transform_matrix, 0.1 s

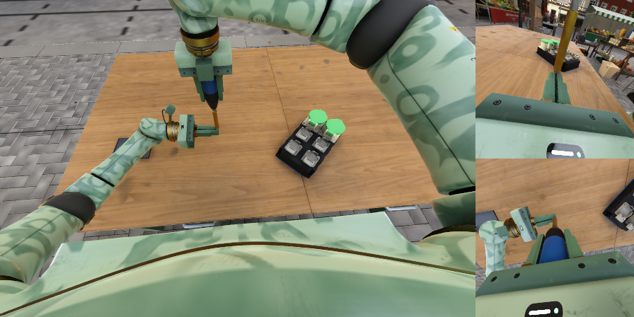R 487 33 264, 2 0 -100, 0 -100 0, 36. L 485 42 111, 0 -99 -11, -100 0 0, 3. Base. Camera 142 -6 562, 45 -4 -89, -9 -100 0
right matrix: 1.000 0.001 0.017 0.487 0.001 -1.000 0.003 0.033 0.017 -0.003 -1.000 0.264; gripper: 0.036
left matrix: -0.005 -1.000 0.003 0.485 -0.109 -0.002 -0.994 0.042 0.994 -0.005 -0.109 0.111; gripper: 0.003
base: 0.000 0.000 0.000

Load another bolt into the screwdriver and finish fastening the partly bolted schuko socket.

right matrix: 1.000 0.001 0.016 0.485 0.001 -1.000 0.004 0.031 0.016 -0.004 -1.000 0.257; gripper: 0.026
left matrix: -0.005 -1.000 0.003 0.485 -0.109 -0.002 -0.994 0.042 0.994 -0.005 -0.109 0.112; gripper: 0.000
